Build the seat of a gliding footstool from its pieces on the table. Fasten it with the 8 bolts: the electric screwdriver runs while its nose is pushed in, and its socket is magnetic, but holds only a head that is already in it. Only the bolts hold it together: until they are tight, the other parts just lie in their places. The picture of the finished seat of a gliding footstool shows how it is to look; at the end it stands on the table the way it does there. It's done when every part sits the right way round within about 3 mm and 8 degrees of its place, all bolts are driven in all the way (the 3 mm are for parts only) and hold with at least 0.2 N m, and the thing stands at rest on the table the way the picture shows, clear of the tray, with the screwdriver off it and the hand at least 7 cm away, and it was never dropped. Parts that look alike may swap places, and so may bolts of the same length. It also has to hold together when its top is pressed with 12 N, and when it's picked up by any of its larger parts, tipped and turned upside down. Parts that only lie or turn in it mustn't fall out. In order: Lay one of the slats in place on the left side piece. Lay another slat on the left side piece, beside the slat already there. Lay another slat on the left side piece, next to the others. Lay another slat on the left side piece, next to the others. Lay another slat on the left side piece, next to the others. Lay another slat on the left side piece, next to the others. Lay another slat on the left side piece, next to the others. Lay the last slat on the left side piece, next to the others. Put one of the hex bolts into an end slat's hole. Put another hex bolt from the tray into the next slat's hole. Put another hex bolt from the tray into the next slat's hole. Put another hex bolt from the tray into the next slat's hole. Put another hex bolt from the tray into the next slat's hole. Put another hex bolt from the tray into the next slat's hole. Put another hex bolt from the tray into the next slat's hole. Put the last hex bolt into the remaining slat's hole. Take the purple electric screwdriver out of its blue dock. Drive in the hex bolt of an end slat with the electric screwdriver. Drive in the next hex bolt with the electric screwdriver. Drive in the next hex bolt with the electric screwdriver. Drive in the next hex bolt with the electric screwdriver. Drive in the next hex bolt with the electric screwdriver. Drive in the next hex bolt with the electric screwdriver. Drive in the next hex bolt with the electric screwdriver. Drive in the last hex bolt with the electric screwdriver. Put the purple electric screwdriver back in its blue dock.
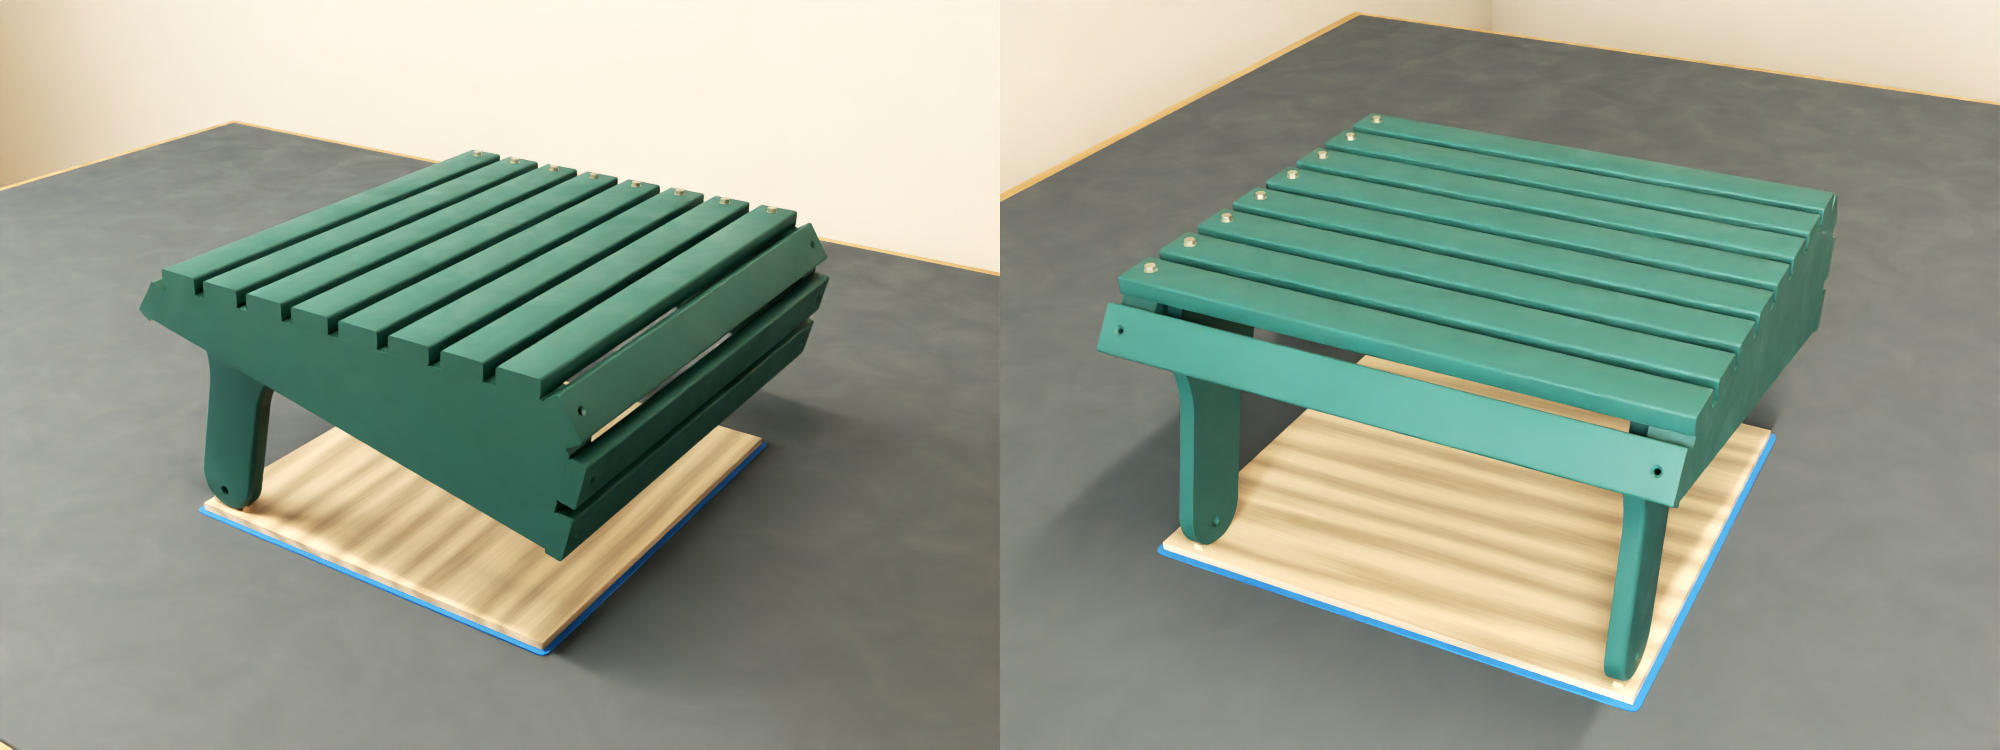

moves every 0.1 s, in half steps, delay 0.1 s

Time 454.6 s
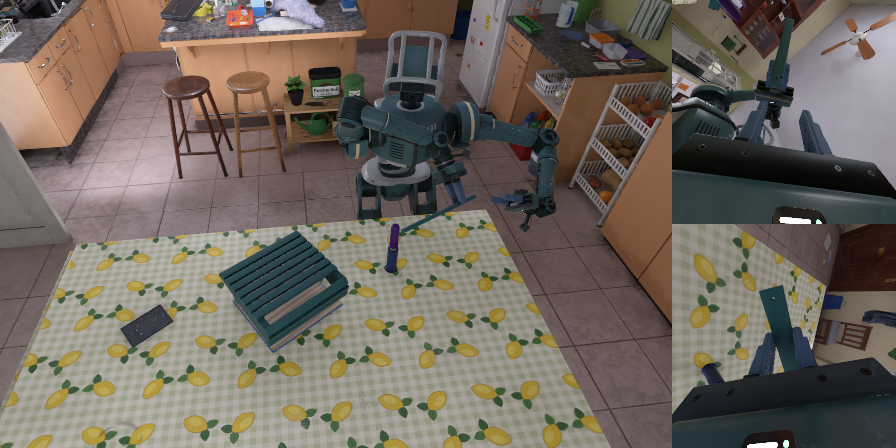C544 R601737524533571438544430444026e513670557 L638742536410460481543430443046e703739615

R407522448505508515500
R404518451505506515500
R404522453507506516500
R406526456510506517500e446516502
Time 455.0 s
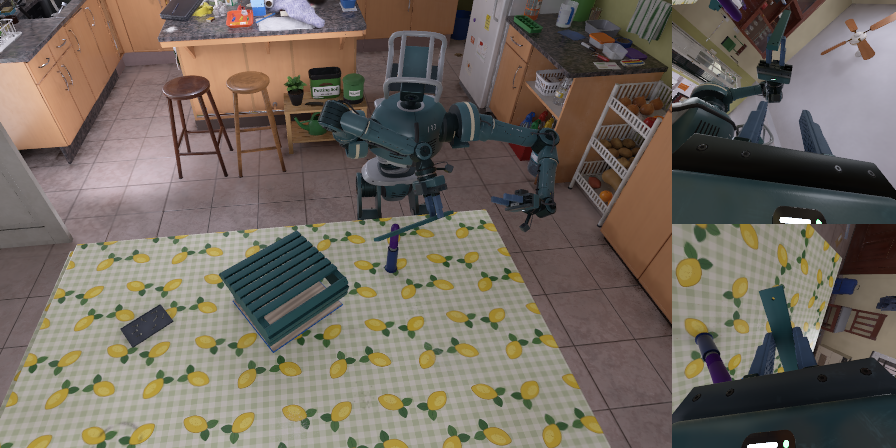C544 R581743513522576439548437439026e499673556 L638742536410460481543430443046e703739616

R407524456512506517500
R407522456513504515500
R407526456515502516500
R407526458517502514500
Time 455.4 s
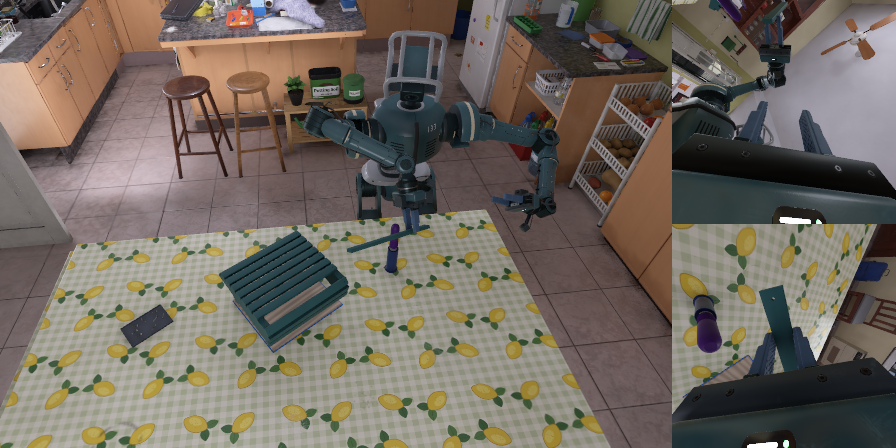C544 R560748503511584447553450432026e487678557 L638742536410460481543430443046e703739616

R409522460517502514500
R410518461520500513500e458540496
R409518458522498511500
R406522456522498509500
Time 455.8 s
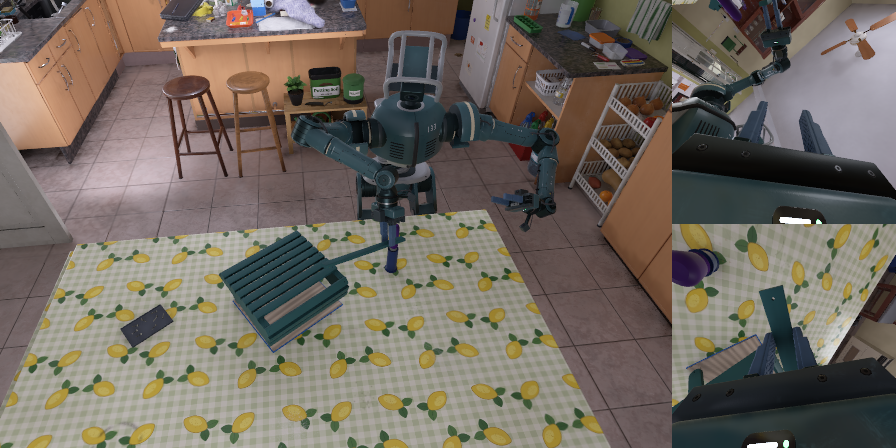C544 R540753494502592460557466425026e477686556 L638742536410460481543430443046e703739616

R407522456522498509500
R409522457523496507500
R409522460523494505500
R408522462524494503500
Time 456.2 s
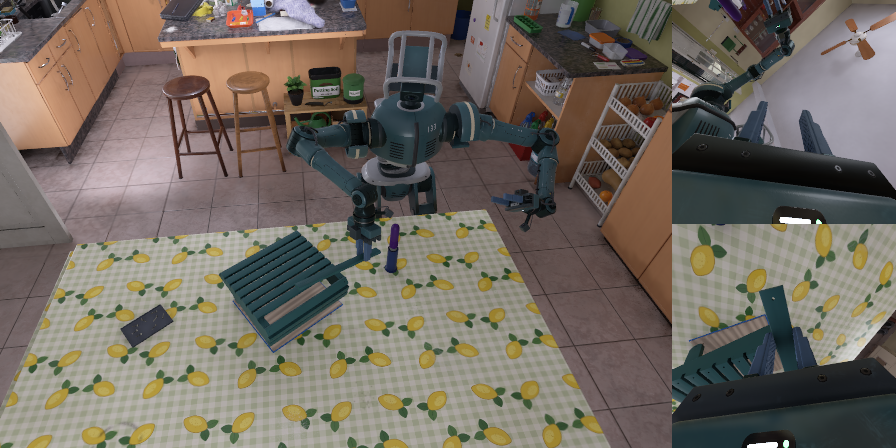C544 R520758485498597477560483422026e472694554 L638742536410460481543430443046e703739616

R414520464524494501500
R426518466520496501500
R444512475515496499500
R463508483510496500500
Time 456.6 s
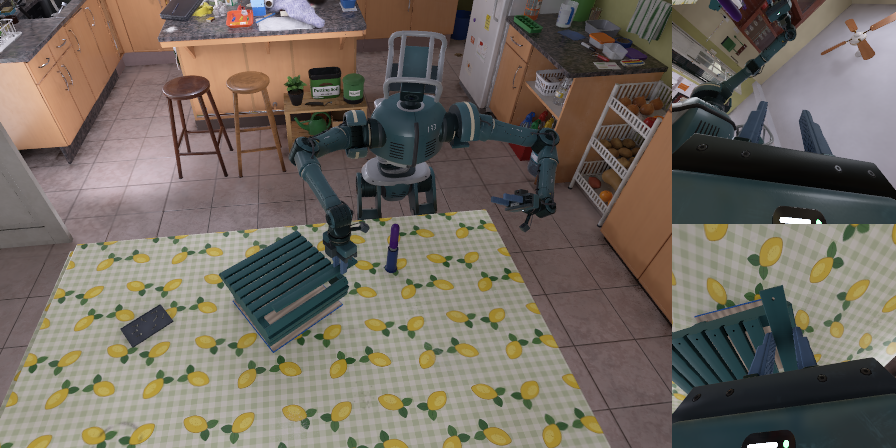C544 R502763477499600495563496422026e474702549 L638742536410460481543430443046e703739616

R483504492
R495500497
hold
hold
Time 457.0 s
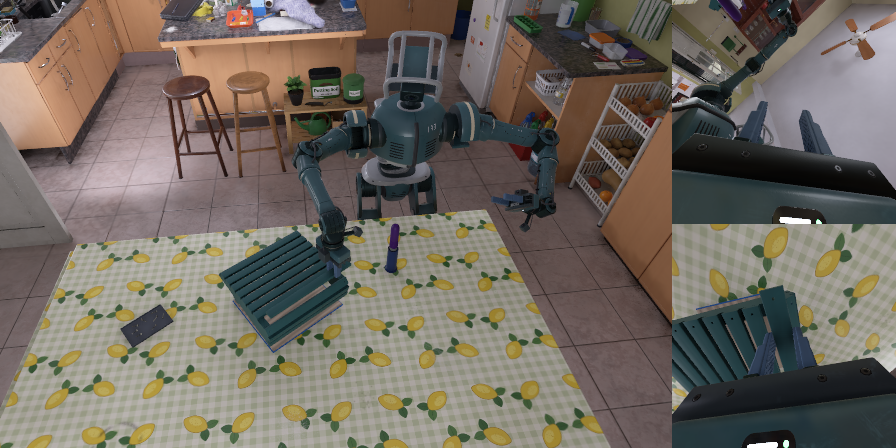C544 R499763476499600498564499423026e476704547 L638742536410460481543430443046e703739616

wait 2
B500499500
B503495498
R500500500 B506490496
B507488495
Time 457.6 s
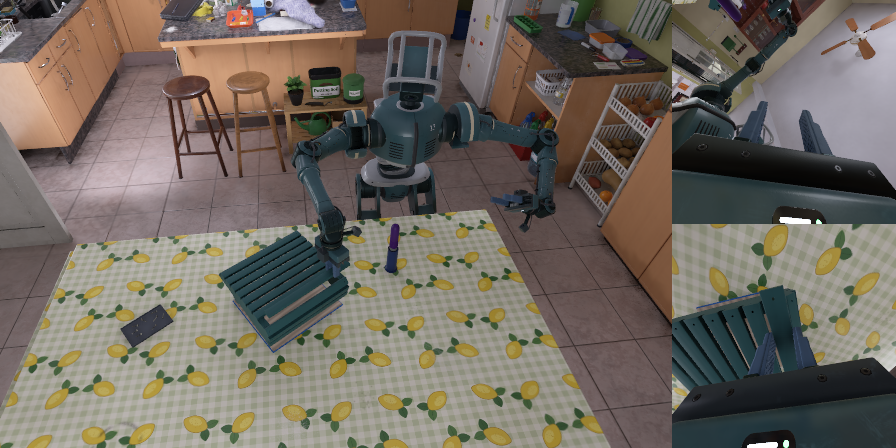C544 R497763475499600498564499423026e475704547 L637742535410460482543430443046e702739615

B504492497
hold
hold
hold
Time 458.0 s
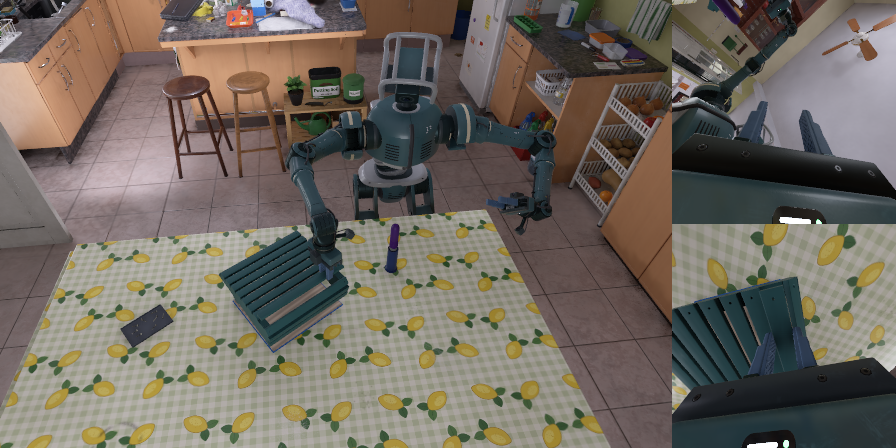C544 R493763474499600498563499423026e471704546 L633742532410460482542430443046e699739611

hold
hold
hold
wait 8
R500506498
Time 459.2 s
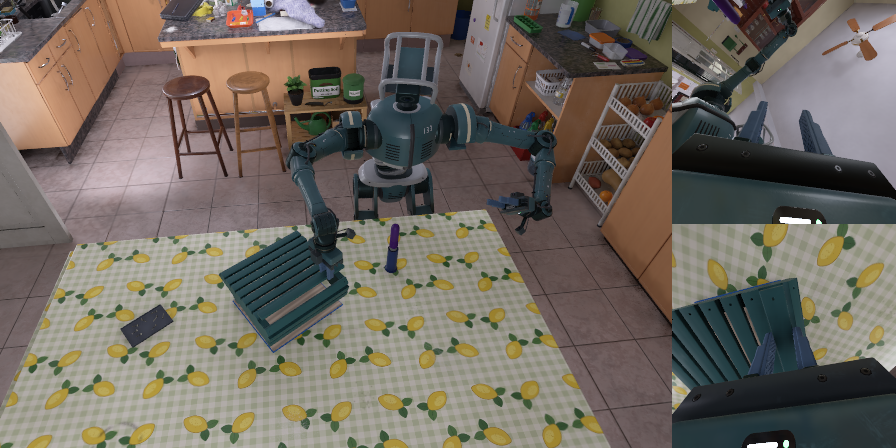C544 R493763474499600498563499423026e471704546 L633742532410460482542430443046e699739611

R503518497
R503526497500500502500
R502530499
R500524498
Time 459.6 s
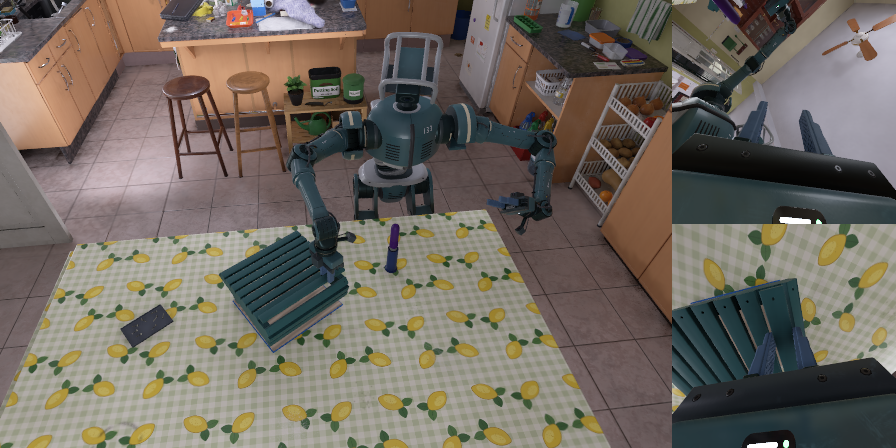C544 R494768473498600498563499423026e472706545 L633742532410460482542430443046e699739611

hold
hold
hold
hold
